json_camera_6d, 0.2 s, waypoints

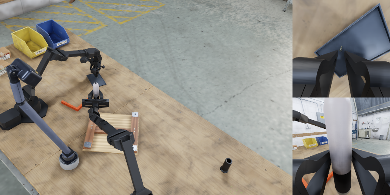R -295 -35 1644, -9 -71 70, 99 0 13, 32. L -362 -162 2030, -11 72 69, -16 67 -73, 13. Camera 1339, 10 -72 -69
{"right": {"position": [-0.295, -0.035, 1.644], "rotation": [0.097, -0.704, -0.704, 0.991, 0.004, 0.133], "gripper": 0.032}, "left": {"position": [-0.362, -0.162, 2.030], "rotation": [0.981, 0.189, -0.048, -0.164, 0.667, -0.727], "gripper": 0.013}}

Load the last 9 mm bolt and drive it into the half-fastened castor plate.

{"right": {"position": [-0.295, -0.034, 1.644], "rotation": [0.098, -0.703, -0.704, 0.991, 0.005, 0.133], "gripper": 0.021}, "left": {"position": [-0.361, -0.165, 2.028], "rotation": [0.981, 0.188, -0.049, -0.164, 0.668, -0.725], "gripper": 0.013}}
